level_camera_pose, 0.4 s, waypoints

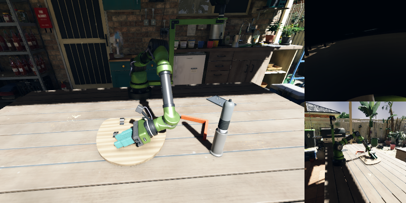R -137 389 412, -92 37 -11, 11 0 -99, 28. Camera 422, -1 47 88, 100 2 0
R466597353408537489511500401028

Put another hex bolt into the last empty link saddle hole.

R466598353
